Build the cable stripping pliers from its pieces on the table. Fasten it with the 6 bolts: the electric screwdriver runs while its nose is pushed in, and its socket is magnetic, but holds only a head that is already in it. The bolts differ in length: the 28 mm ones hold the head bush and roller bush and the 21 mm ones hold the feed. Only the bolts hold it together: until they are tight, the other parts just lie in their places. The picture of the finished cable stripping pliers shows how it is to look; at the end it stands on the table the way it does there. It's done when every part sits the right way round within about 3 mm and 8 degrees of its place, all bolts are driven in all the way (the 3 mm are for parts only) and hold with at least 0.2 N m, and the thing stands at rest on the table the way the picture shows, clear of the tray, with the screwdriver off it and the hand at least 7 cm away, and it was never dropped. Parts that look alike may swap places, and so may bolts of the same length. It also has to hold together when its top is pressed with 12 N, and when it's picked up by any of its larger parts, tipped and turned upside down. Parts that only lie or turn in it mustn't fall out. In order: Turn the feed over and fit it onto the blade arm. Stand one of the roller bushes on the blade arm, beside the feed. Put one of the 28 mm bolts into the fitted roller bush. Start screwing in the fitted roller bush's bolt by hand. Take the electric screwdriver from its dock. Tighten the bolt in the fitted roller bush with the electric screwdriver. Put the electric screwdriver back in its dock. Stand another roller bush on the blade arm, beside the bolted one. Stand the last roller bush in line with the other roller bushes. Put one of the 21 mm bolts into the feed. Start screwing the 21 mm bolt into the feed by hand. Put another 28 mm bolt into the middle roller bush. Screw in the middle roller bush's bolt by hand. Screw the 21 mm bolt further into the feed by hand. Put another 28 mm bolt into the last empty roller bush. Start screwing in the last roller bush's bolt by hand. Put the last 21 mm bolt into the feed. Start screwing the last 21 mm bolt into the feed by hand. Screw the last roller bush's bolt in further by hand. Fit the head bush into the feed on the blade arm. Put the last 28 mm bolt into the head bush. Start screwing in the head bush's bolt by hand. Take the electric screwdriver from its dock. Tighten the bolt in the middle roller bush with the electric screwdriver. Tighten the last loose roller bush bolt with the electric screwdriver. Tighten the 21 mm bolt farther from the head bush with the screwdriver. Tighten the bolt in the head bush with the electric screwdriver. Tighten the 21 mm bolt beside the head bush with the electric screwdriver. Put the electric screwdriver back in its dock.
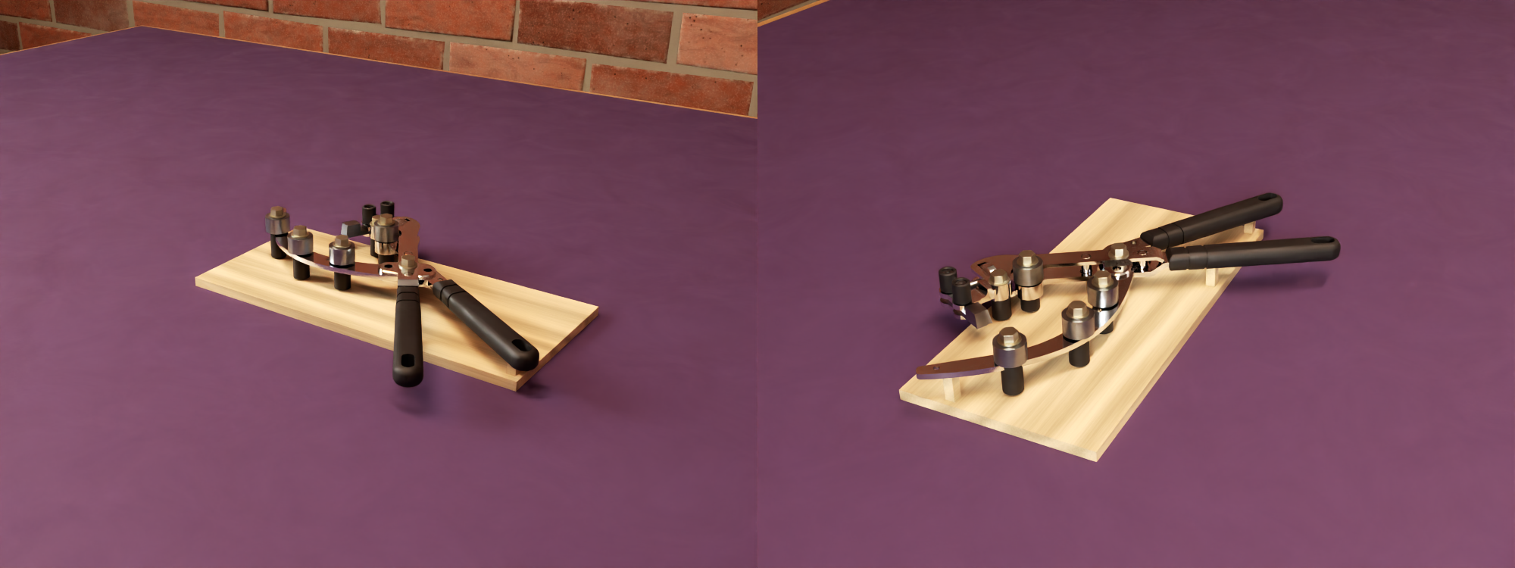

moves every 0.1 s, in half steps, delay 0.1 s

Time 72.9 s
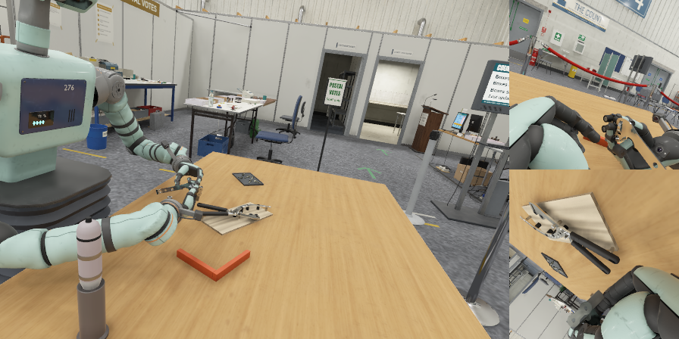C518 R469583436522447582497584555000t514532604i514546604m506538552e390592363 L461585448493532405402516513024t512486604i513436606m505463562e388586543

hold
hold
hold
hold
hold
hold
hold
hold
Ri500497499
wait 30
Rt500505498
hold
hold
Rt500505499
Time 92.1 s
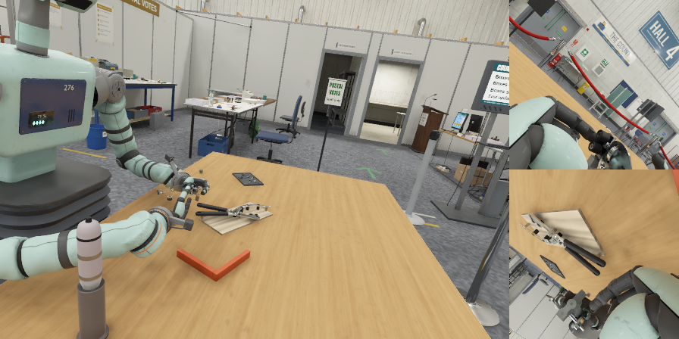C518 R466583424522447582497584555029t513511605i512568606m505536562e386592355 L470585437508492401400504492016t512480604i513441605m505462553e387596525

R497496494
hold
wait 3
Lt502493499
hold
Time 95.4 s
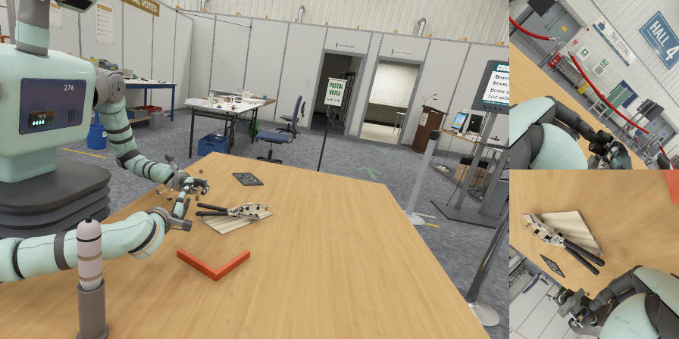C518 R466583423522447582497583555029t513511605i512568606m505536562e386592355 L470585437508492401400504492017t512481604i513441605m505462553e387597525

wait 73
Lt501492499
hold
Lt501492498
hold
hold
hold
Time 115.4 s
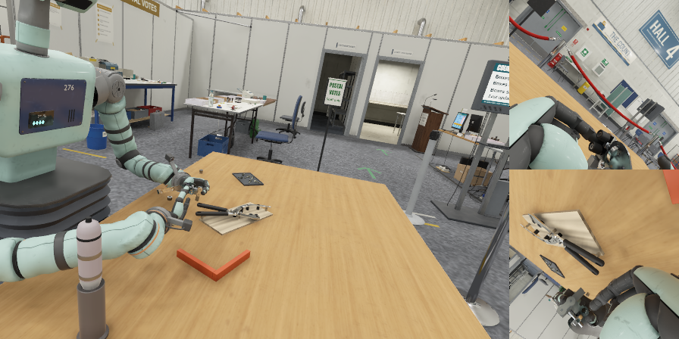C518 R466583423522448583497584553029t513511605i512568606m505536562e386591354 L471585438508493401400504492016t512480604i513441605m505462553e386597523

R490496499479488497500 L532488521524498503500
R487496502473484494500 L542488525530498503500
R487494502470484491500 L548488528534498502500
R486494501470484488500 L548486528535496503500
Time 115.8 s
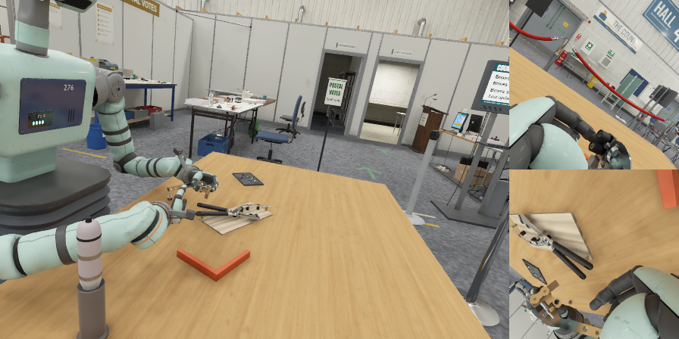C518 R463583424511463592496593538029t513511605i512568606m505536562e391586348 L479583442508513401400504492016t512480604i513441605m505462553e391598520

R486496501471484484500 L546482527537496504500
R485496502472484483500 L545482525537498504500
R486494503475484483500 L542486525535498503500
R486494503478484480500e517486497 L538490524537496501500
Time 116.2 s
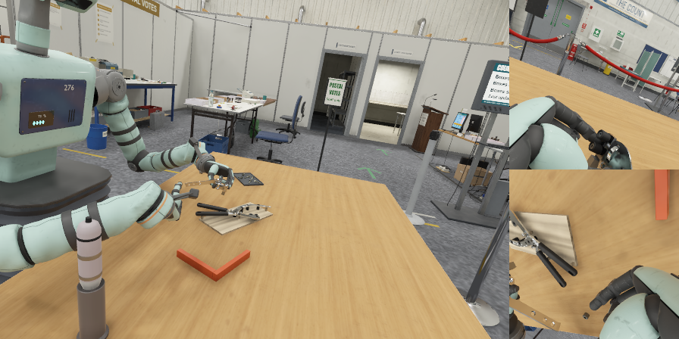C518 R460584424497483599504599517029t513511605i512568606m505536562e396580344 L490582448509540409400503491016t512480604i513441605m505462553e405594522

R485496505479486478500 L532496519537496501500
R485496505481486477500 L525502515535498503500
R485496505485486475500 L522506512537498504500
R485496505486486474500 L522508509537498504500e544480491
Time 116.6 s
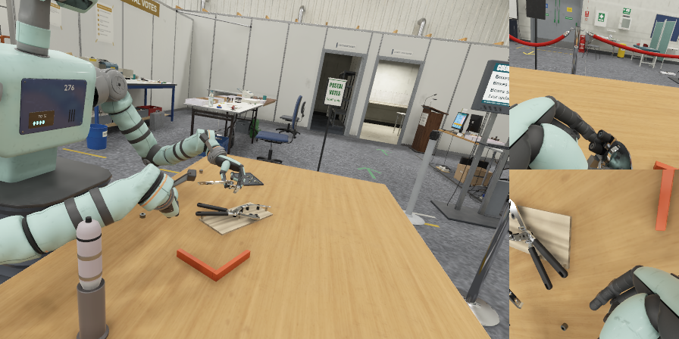C518 R457584425484500599520598503029t513511605i512568606m505536562e398579343 L497583453510563423401503490016t512480604i513441605m505462553e415588524

R485496502488486472500 L522510509537498504500
R486496501490486472500 L522510509534496504500
R487496496489486476500 L522510509534496504500
R490498490485484481500 L522510509537498504500
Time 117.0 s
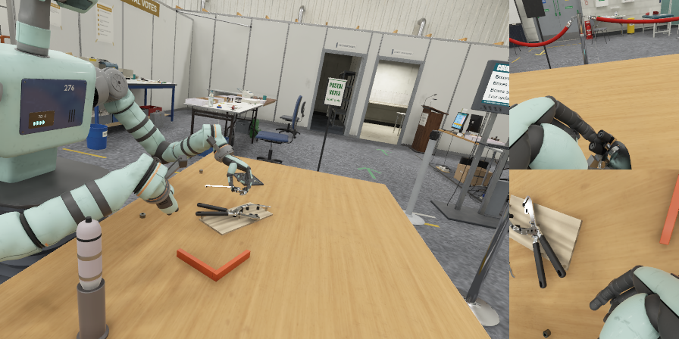C518 R454584425476512596538593498029t513511605i512568606m505536562e398579342 L502587456509580441401503489016t513480604i513441605m505462553e422585522

R492496485480482484500 L522510509537498504500
R496496477474482487500e524470489 L520510511537498504500
R498496473471482490500 L520508511536498506500
R498494473470482488500 L522508509536496506500
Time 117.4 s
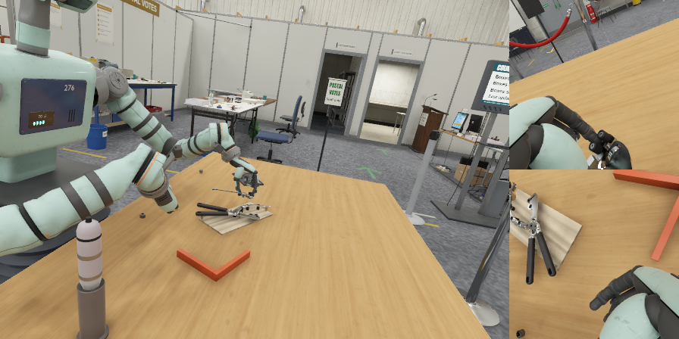C518 R453585421466532588551585489029t513511605i512568606m505536562e402572339 L508591459506595469401502488016t513480604i513441605m505462553e432578517

R500494473471482487500 L523510508534496504500
R499494475473482485500 L522510509534498504500
R498494476471482484500 L520514511531498505500
R496494475471482484500 L520520511524498503500
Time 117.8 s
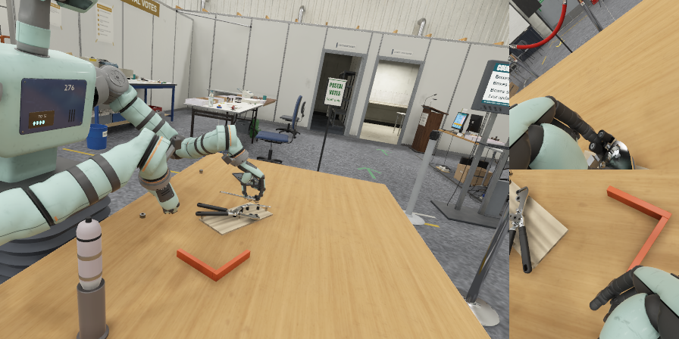C518 R453585414459555573562575479029t513511605i512568606m505536562e407564336 L513594462502600495401502486016t513480604i513441605m505462553e438574511

R496496475472482483500 L519522509516500501500
R499494475474482481500e508484497 L514524508
R498494476475480483500 L510520507
R496494475477480481500 L504510504
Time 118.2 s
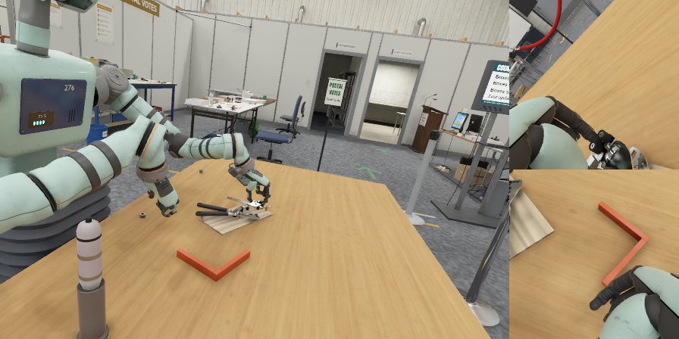C518 R453585407459573554575561474029t513511605i512568606m505536562e408559334 L517600465501600505401502486016t513480604i513441605m505462553e440572510

R496494475475482480500 L500500503
R495496476477482478500 L499498501
R495496476477482478500
R496496475478482477500
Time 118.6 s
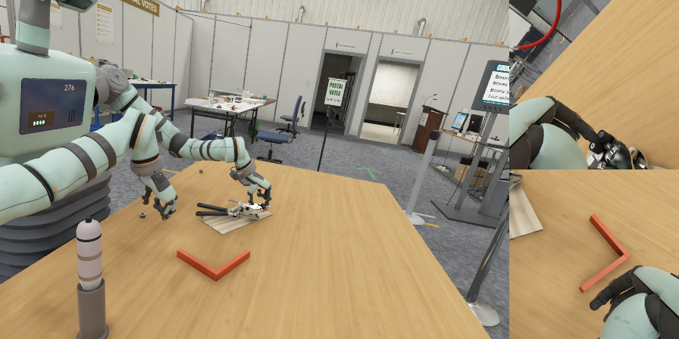C518 R453585401466588534587543476029t513511605i512568606m505536562e408556332 L518602465501600504401502486016t513480604i513441605m505462553e440573510

R496496475479482475500e486510492
R493496475479482475500
R492496473481482477500
R493498472482482475500
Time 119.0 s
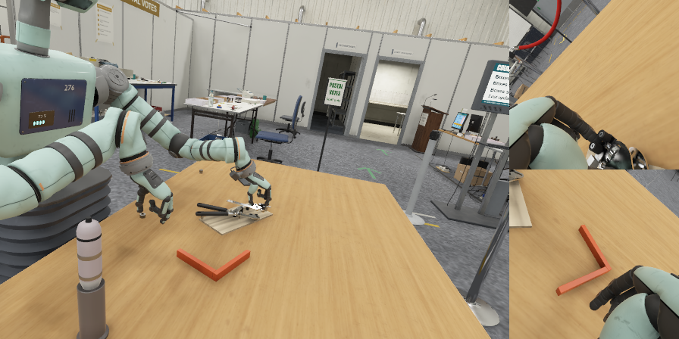C518 R453585395480597515596522484029t513511605i512568606m505536562e404558329 L518602465501600504401502486016t513480604i513441605m505462553e440573510

R493500475485484475500
R494500480486486479500
R495500487490490485500
R498500493494496492500
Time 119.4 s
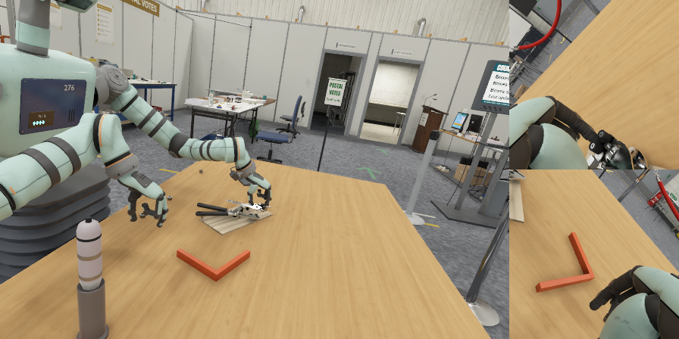C518 R453585389496600502600504494029t513511605i512568606m505536562e398561326 L518602465501600504401502486016t513480604i513441605m505462553e440573510

hold
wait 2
R497496500
hold
hold
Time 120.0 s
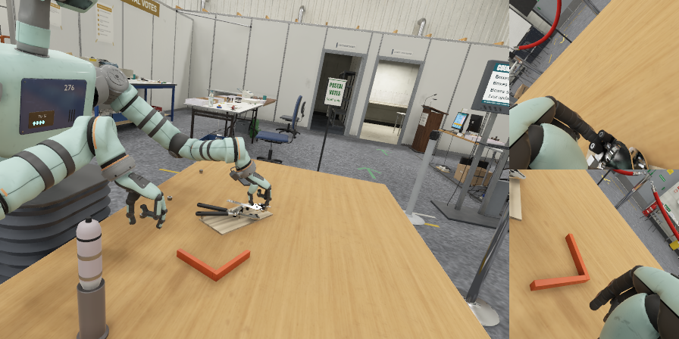C518 R453585388498600501600502495029t513511605i512568606m505536562e397561325 L518602465501600504401502486016t513480604i513441605m505462553e440573510

hold
Lt500492499
hold
hold
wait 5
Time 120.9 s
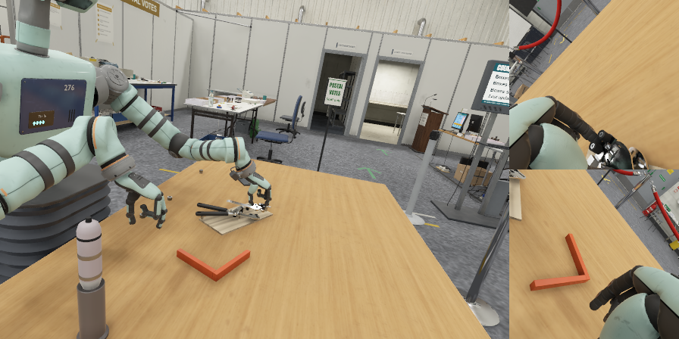C518 R453585388498600501600502495029t513511605i512568606m505536562e397561325 L518602465501600504401502486016t512480604i513441605m505462553e440573510

hold
hold
hold
hold
hold
hold
hold
hold
hold
hold
hold
hold
hold
hold
hold
hold
hold
hold
hold
hold
hold
hold
hold
hold
hold
Lt501492498
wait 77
L499498501499500499500
L500504503496500496500
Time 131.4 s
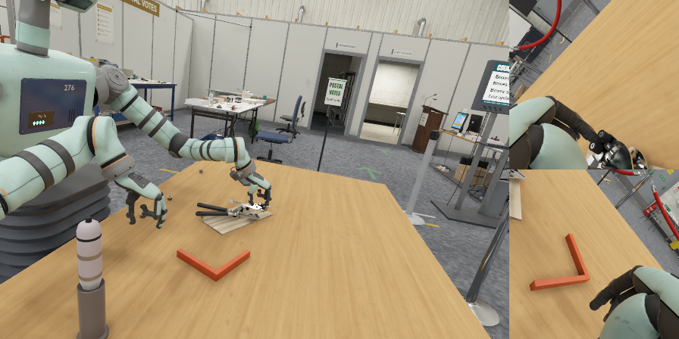C518 R453585388498600501600502495029t513511605i512568606m505536562e397561325 L518602465501600504401502486016t513480604i513441605m505462553e440573510

L503510506493502493500
L504514504491502492500
L502514504493500493500
L500508503
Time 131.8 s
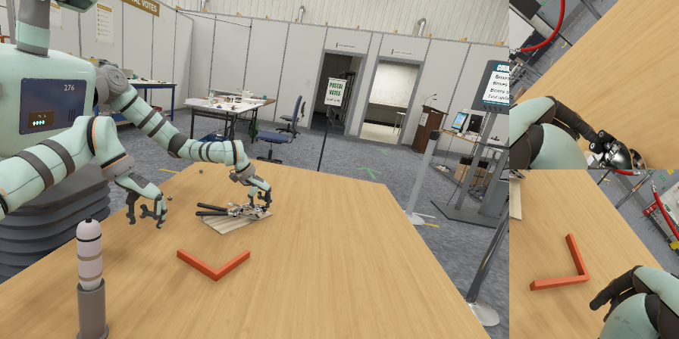C518 R453585388498600501600502495029t513511605i512568606m505536562e397561325 L519605465506600499401506486016t513480604i513441605m505462553e437574513

hold
L497498500
hold
hold
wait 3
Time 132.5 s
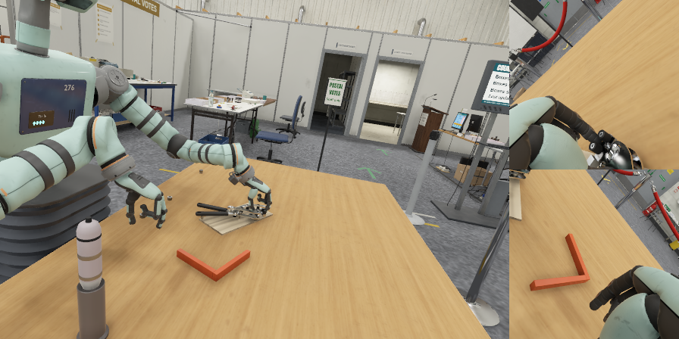C518 R453585388498600501600502495029t513511605i512568606m505536562e397561325 L519606466507600498401507486016t513480604i513441605m505462553e437574513

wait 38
L499498501499502499500
L499500501497502497500
L497500500
L497502500498500496500
L497502500
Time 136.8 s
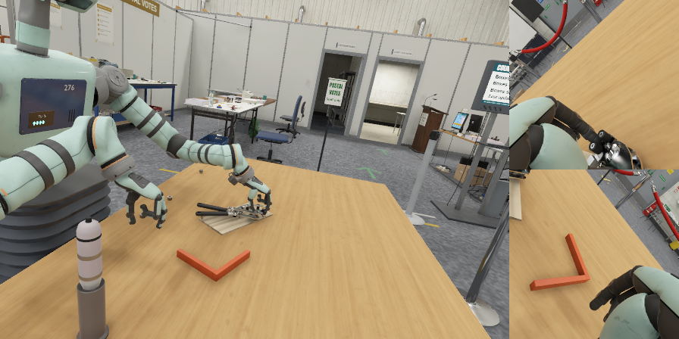C518 R453585388498600501600502495029t513511605i512568606m505536562e397561325 L519607466508600497401508487016t513480604i513441605m505462553e436575514

L497500500
hold
L499498501
hold
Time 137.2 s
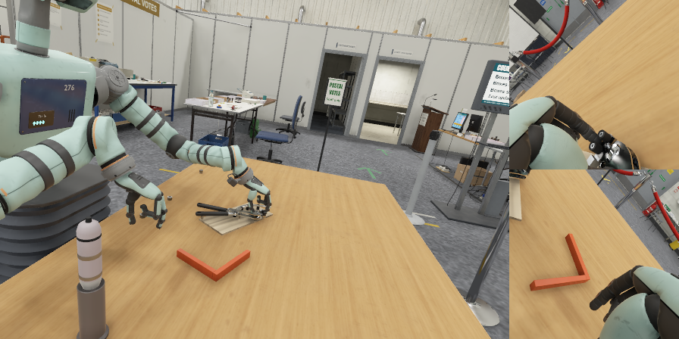C518 R453585388498600501600502495029t513511605i512568606m505536562e397561325 L519608466510599496401509487016t513480604i513441605m505462553e436575514

hold
L497496500
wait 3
Lt500492499
hold
hold
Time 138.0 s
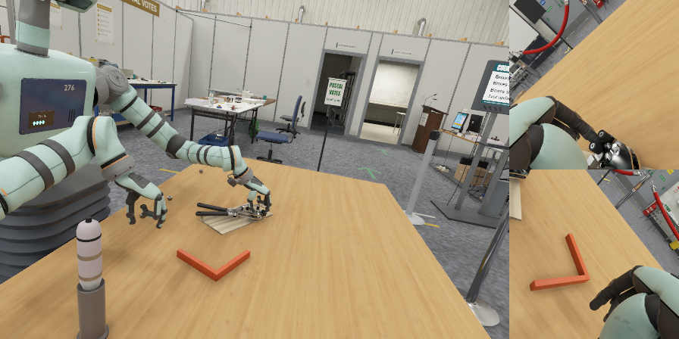C518 R453585388498600501600502495029t513511605i512568606m505536562e397561325 L519608466510599496401509487016t512480604i513441605m505462553e436575514

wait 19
Lt501492498
hold
hold
hold
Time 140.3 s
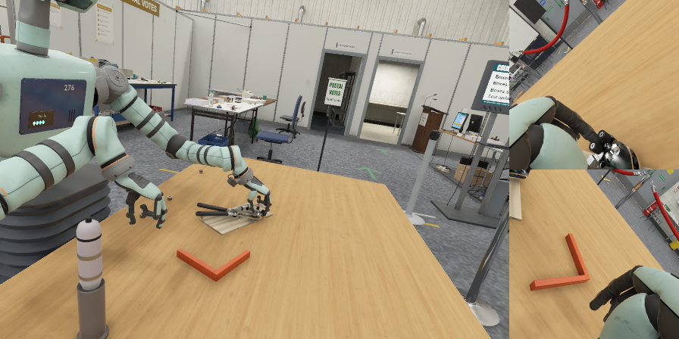C518 R453585388498600501600502495029t513511605i512568606m505536562e397561325 L519608466510599496401509487016t512480604i513441605m505462553e436575514

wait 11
L497494500
L497490500
L497490500
L496492499
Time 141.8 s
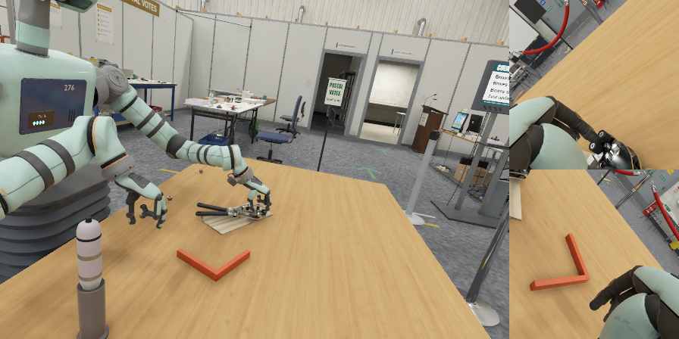C518 R453585388498600501600502495029t513511605i512568606m505536562e397561325 L519607466510599496401509487016t512480604i513441605m505462553e436575514

L496492499
hold
hold
L499496499
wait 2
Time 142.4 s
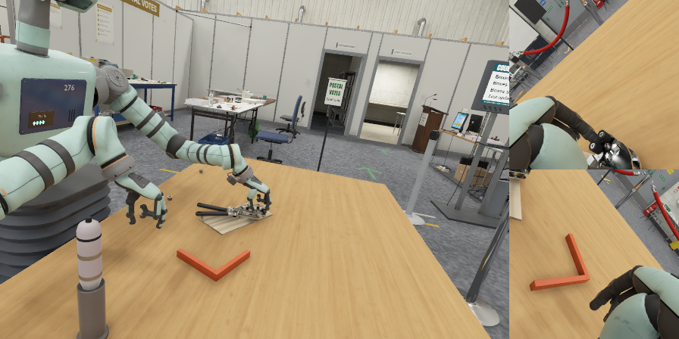C518 R453585388498600501600502495029t513511605i512568606m505536562e397561325 L519606465510599496401509487016t512480604i513441605m505462553e436575514

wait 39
L499498501
L497500500
L497500500499500499500
L497500500
L497500503
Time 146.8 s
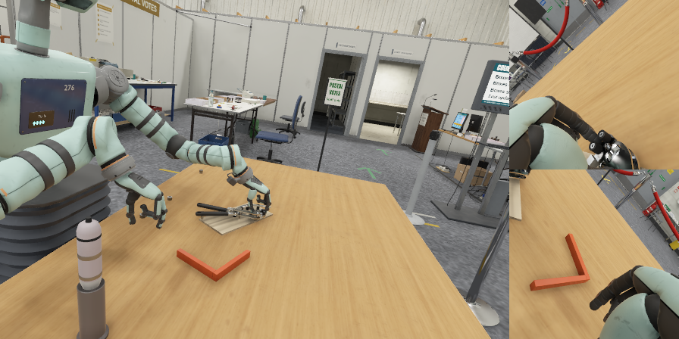C518 R453585388498600501600502495029t513511605i512568606m505536562e397561325 L519607465510599496401509487016t512480604i513441605m505462553e436575514

hold
L499498499
hold
hold
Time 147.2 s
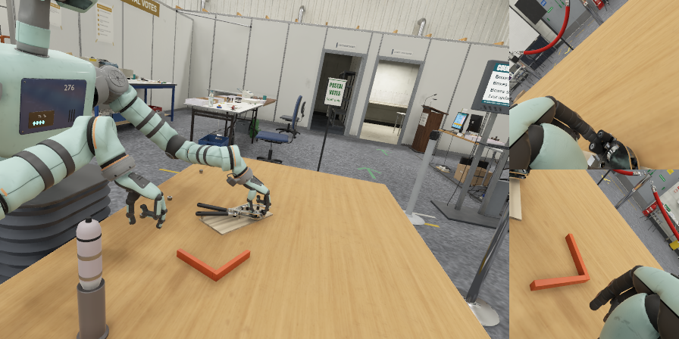C518 R453585388498600501600502495029t513511605i512568606m505536562e397561325 L519607465510599496401509487016t513480604i513441605m505462553e436576514

hold
hold
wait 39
L497494500
L499492501503500500500
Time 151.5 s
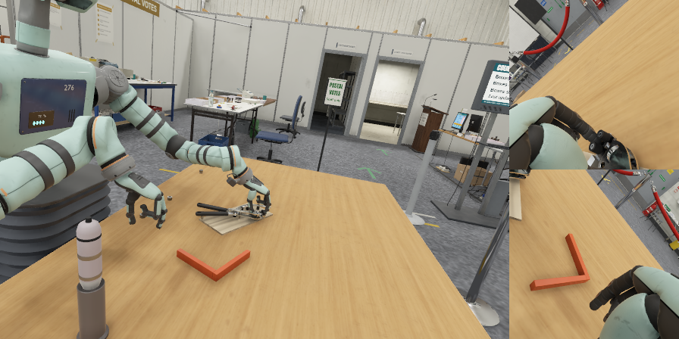C518 R453585388498600501600502495029t513511605i512568606m505536562e397561325 L519607465510599496401509487016t513480604i513441605m505462553e436576514

L499490501508500500500
L500490500511500500500
L500492500511498500500
L500496500510498501500
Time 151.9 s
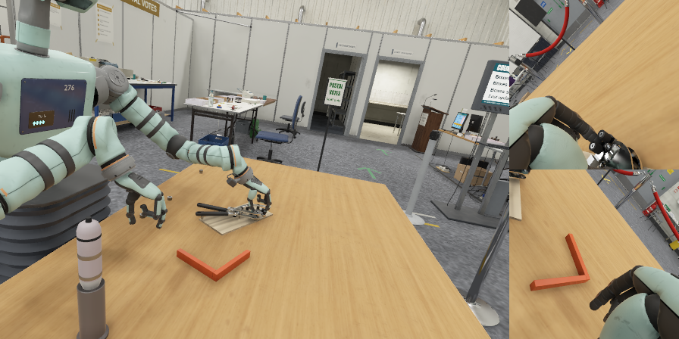C518 R453585388498600501600502495029t513511605i512568606m505536562e397561325 L519606466510599503401510487016t513480604i513441605m505462553e437575512

hold
hold
L497496500
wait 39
L497496500497500500500
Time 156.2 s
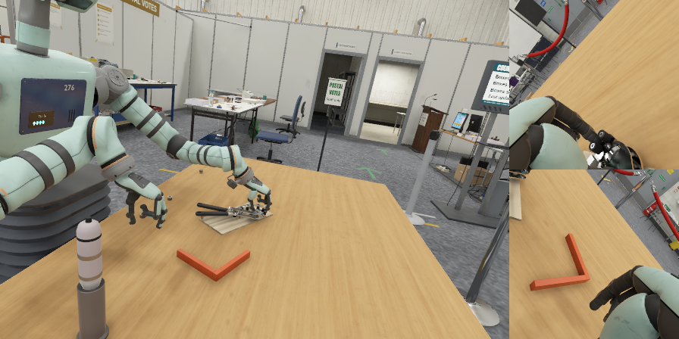C518 R453585388498600501600502495029t513511605i512568606m505536562e397561325 L519606466509599505401510487016t513480604i513441605m505462553e437575511

L499496501493500499500
L497498503490502499500e501496514
L497500503489502500500
L499500501490500499500
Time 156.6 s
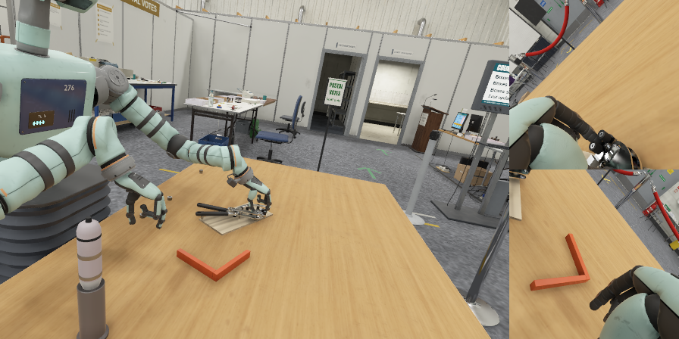C518 R453585388498600501600502495029t513511605i512568606m505536562e397561325 L519607466510600499401509487016t513480604i513441605m505462553e437575514

L499500501494500500500
hold
L497498500
hold
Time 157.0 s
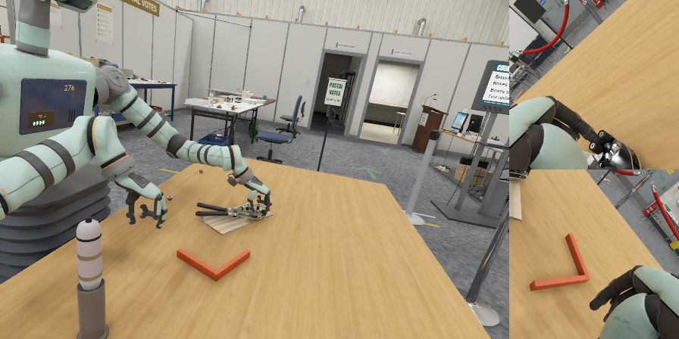C518 R453585388498600501600502495029t513511605i512568606m505536562e397561325 L519608466509599496401509487016t513480604i513441605m505462553e436575515

hold
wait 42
L497492500
L497490500
L497490500
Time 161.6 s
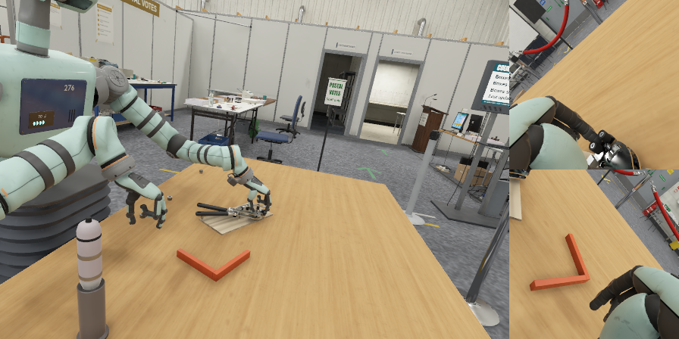C518 R453585388498600501600502495029t513511605i512568606m505536562e397561325 L519607466509599496401509487016t513480604i513441605m505462553e436575515

L496490499
L496492499500500497500
hold
hold
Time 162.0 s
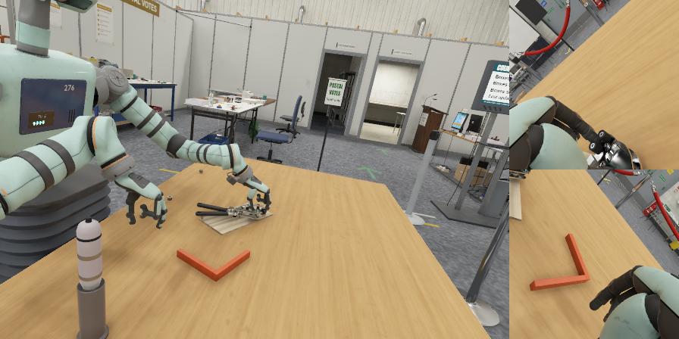C518 R453585388498600501600502495029t513511605i512568606m505536562e397561325 L519606465511599496401510487016t513480604i513441605m505462553e436575515

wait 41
L497498500
L499500499
L499502499
L497502500499500499500
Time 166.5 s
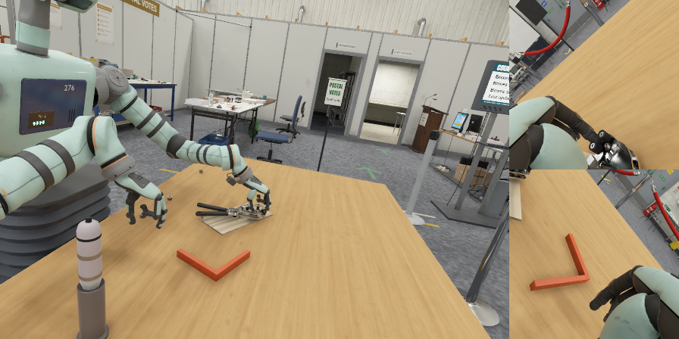C518 R453585388498600501600502495029t513511605i512568606m505536562e397561325 L519607465511599496401510487016t513480604i513441605m505462553e436575515

L497500500
hold
hold
hold
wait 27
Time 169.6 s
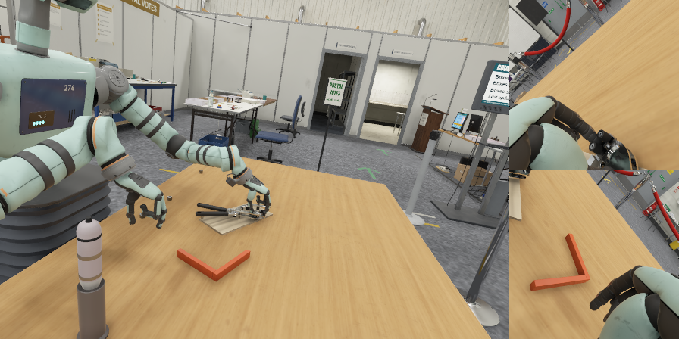C518 R453585388498600501600502495029t513511605i512568606m505536562e397561325 L519607465511599495401510487016t513480604i513441605m505462553e436575515

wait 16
L499494501
L499492501
L500490500503500500500
L500492500507500501500
